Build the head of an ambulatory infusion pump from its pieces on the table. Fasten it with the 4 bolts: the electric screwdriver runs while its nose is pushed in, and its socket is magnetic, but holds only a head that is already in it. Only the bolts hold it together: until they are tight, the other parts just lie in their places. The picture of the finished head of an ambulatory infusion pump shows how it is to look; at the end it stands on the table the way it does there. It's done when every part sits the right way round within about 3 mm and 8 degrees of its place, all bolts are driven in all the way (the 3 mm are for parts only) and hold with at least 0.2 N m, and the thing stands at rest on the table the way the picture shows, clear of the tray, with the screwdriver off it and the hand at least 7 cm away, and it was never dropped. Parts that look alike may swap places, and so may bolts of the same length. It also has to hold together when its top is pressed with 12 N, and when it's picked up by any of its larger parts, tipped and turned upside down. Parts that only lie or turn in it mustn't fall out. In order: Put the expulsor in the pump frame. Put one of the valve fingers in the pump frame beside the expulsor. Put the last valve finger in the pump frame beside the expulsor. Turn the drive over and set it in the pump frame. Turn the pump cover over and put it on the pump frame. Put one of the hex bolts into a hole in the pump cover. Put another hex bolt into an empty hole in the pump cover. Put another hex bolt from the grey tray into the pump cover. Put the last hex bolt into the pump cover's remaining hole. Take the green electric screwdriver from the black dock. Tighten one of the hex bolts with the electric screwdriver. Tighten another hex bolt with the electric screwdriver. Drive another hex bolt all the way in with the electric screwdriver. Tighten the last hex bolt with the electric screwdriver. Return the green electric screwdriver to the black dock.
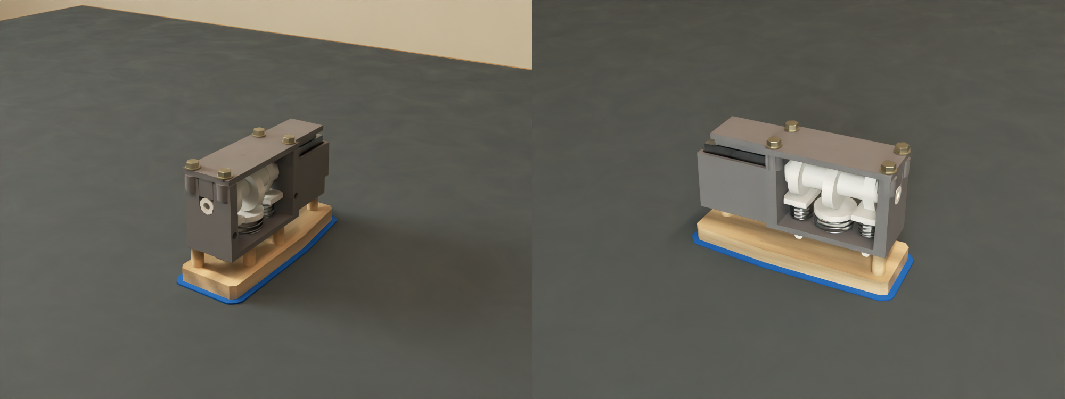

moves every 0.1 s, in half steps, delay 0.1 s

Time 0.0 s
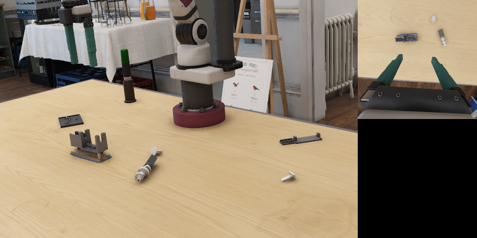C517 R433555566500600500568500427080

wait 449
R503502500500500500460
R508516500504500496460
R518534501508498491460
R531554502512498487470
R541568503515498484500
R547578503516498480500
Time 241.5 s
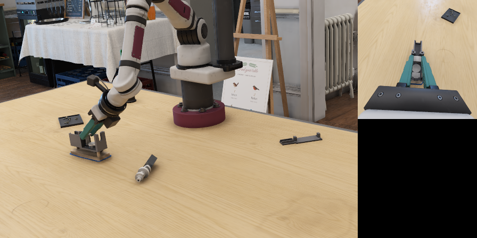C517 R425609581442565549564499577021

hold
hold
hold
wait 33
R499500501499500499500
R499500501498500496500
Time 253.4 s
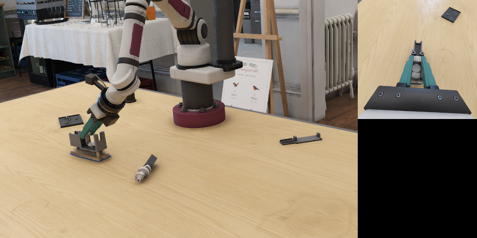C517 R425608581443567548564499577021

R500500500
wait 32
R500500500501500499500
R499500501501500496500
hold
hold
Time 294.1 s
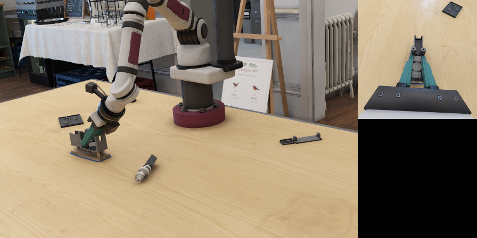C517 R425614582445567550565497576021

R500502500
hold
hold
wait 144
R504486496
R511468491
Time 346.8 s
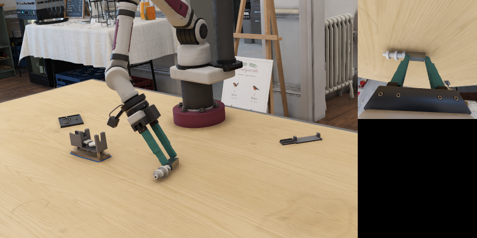C517 R484618548546586476537506593043

R497464494510496512500
R491470489522492523500
R490482485528492534500
R488492483531494543500
R488494489531496546500
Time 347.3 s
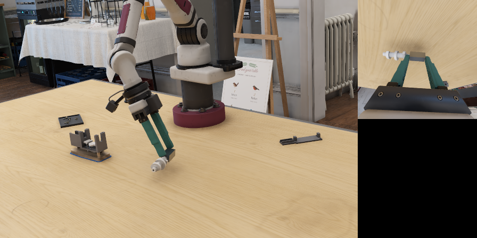C517 R482612546528596493532497595043

R488494495531496548500
R491494497527496553500
R493496496522496556500
R491498497519496556500
R490502499518496557500
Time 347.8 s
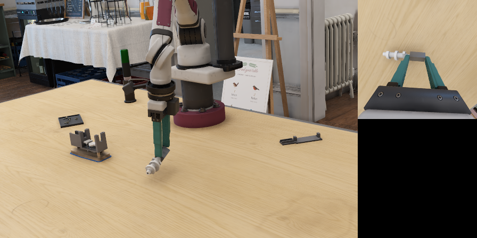C517 R479611545481597517533490594043

R489502506513496559500
R486502515513496559500
R484500523511498559500
R481498526508498559500
R484506523506496555500
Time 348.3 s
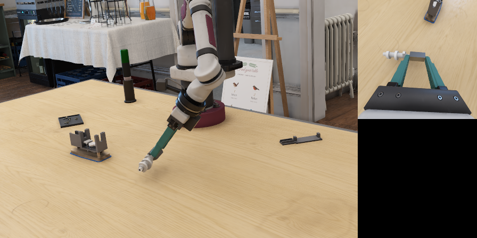C517 R475611548435572525534498594043

R488514519505496548500
R493526513501496531500
R497532509501498514500
R502528504
R501520501
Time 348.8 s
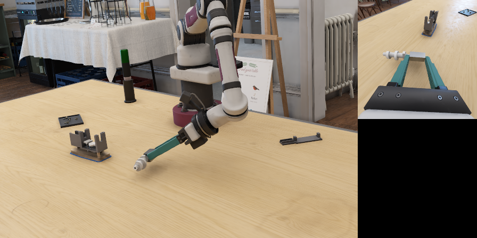C517 R473617551416549524531506595043

R500510500
hold
hold
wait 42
R500502500499500501500
R500506500
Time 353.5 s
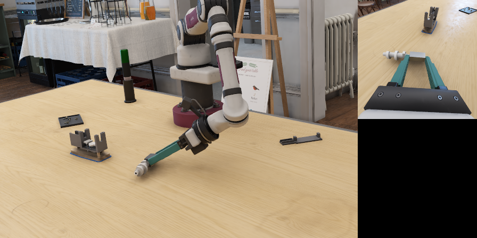C517 R473619551416549524531506595043

R500508500499502499500
hold
R500502500500500500514
R500500500500500500505
hold
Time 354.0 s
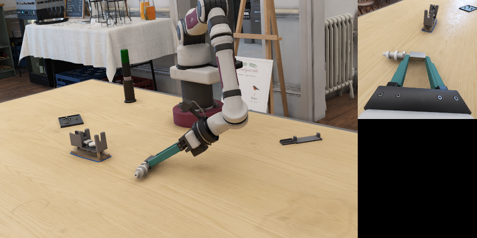C517 R473620551417550524532507595053

hold
hold
hold
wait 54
R506486500
R513470498
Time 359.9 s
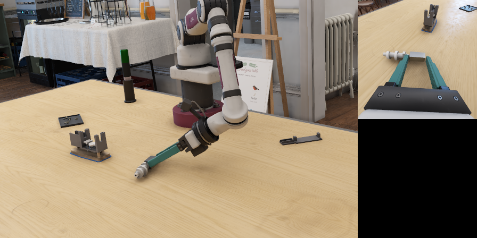C517 R473620551417550525532507594048

R514464499493510496500
R509466503483524489482
R500476506474534484500
R493490504470540480500
R492500500467544480500
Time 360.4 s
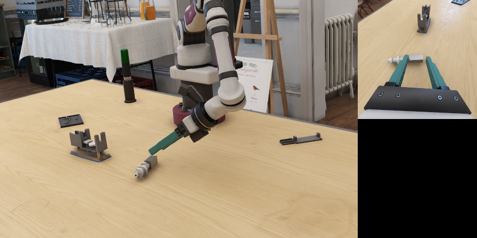C517 R475612552427561531550516585039

R491502497467544480500
R494502497467542480500
R497502497467542480500
R500500497465542479500
R500498497465542479500
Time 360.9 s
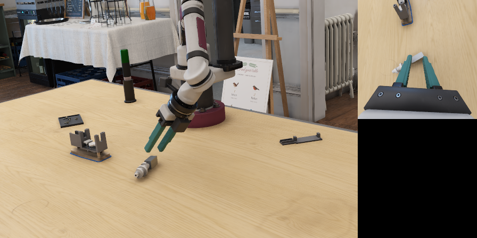C517 R473612551454583533582525552030

R499498499465542479500
R497500497465542479500
R496498499467542480500
R497494500467544480500
R496490499467544480500
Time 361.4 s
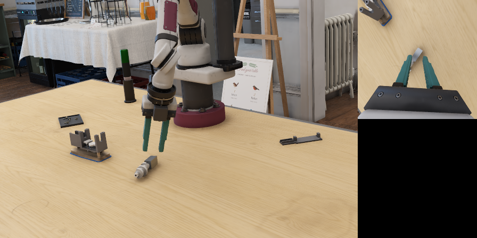C517 R472612551482597516598517509030

R493486496468544481500
R489494498471540484500
R489506500477536487500
R492522500486524492500
R494532500
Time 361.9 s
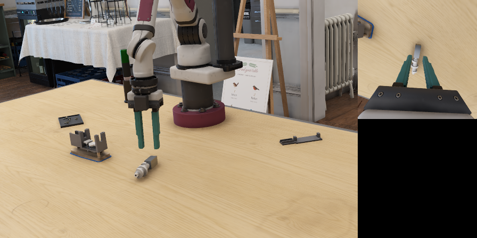C517 R470611551499600494596499471030

R500526500
R500510500
hold
hold
hold
hold
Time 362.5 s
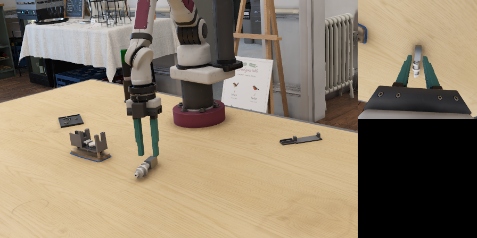C517 R469615551499600493595499469030

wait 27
R501508499
R503516497
R501516499
R499512499
R499506501
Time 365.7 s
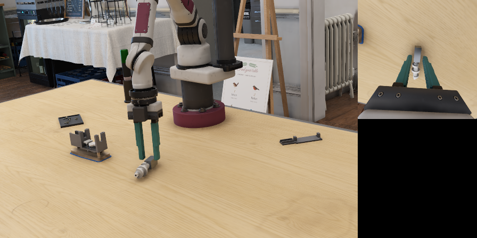C517 R469618550499600493595499469030

hold
hold
R500500500500500500470
hold
hold
hold
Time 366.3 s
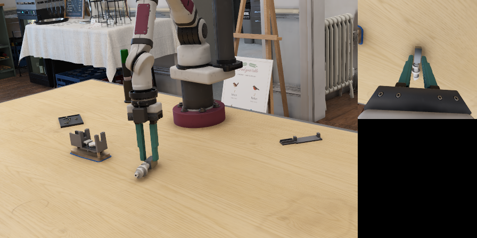C517 R469618551499600493595499469018

hold
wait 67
R500494500
R497476500
R488460508500494500500
R468454525503478500500
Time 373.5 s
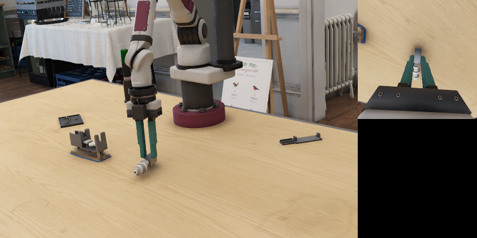C517 R468614551499600493596498471017

R451454541507464501500
R438450552510454501500
R433446555508448500500
R433440552504448498500
R431440551503450500500
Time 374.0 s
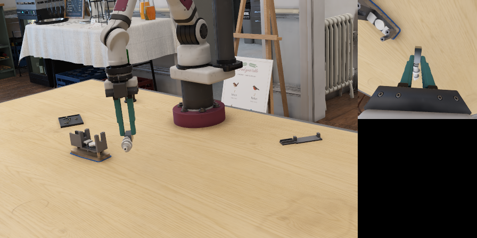C517 R453600563503600498599498511017

R428452554501448501500
R424468558501446499500
R420482559501446499500
R417490560501448501500
R414490560502448504500
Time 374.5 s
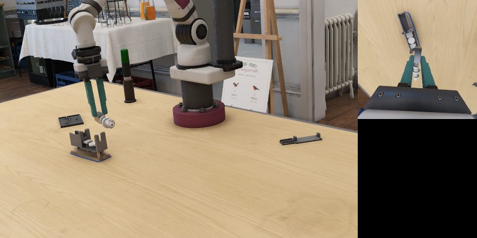C517 R431592579505600500580496560017

R418494555500452506500
R435514546500464506500
R456530533500476506500
R478534515
R492528503
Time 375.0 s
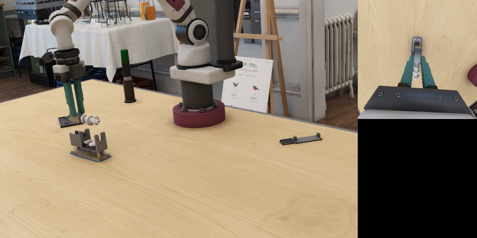C517 R419596587502600500564499577017

R497522500
R499512499
R500506500
hold
hold
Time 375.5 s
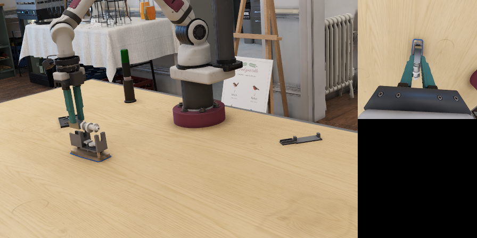C517 R419599587501600500564499577017

R500498500
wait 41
R503504497
R507510496
R506508497501498501500
hold
hold
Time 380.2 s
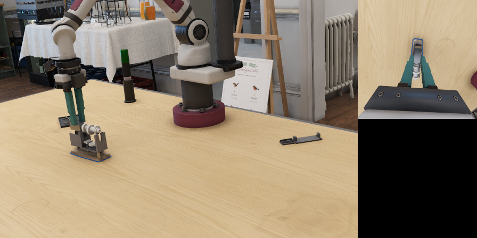C517 R419601587500600501563499578017

hold
hold
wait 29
R501500499500502497500
hold
R500500500500502497500
